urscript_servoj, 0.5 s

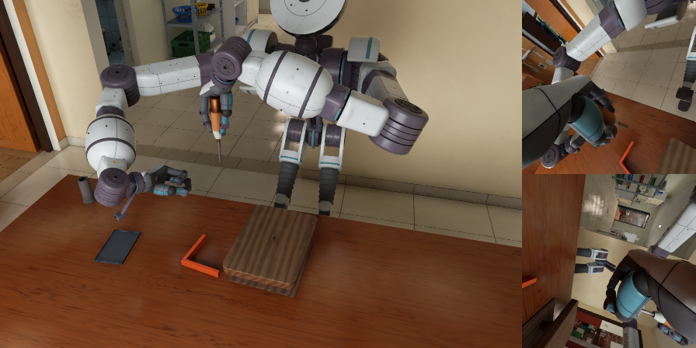R joints 119 57 -105 87 -25 111 -12, 578 -261 202, -32 88 -34, -94 -34 0, 0, tips 24 51 133, 28 66 135, 9 55 83. L joints 124 16 -71 106 -67 79 146, 516 -184 391, 12 2 -99, 57 82 8, 24, tips 21 -34 152, 33 -79 154, 9 -79 154. Torso joints 396. Base. Camera 1537 259 971, -79 -24 -56, -28 96 -2
servoj([2.0717, 0.9911, -1.8278, 1.5175, -0.4298, 1.9459, -0.2148]) # right
rq_move(255) # right
set_thumb([0.024, 0.051, 0.133]) # right
set_index([0.028, 0.066, 0.135]) # right
set_middle([0.009, 0.055, 0.083]) # right
servoj([2.1600, 0.2816, -1.2328, 1.8440, -1.1778, 1.3761, 2.5466]) # left
rq_move(203) # left
set_thumb([0.021, -0.034, 0.152]) # left
set_index([0.033, -0.079, 0.154]) # left
set_middle([0.009, -0.079, 0.154]) # left
set_torso([0.396])
set_base([0.000, 0.000, 0.0000])

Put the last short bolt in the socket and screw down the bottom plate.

servoj([2.0094, 1.0145, -1.8163, 1.6576, -0.1773, 1.8857, -0.2157]) # right
rq_move(254) # right
set_thumb([0.025, 0.053, 0.132]) # right
set_index([0.028, 0.064, 0.134]) # right
set_middle([0.009, 0.055, 0.082]) # right
servoj([2.1642, 0.2808, -1.2302, 1.8430, -1.1753, 1.3783, 2.5482]) # left
rq_move(235) # left
set_thumb([0.021, -0.058, 0.145]) # left
set_index([0.031, -0.068, 0.151]) # left
set_middle([0.008, -0.069, 0.150]) # left
set_torso([0.395])
set_base([0.000, 0.000, -0.0003])
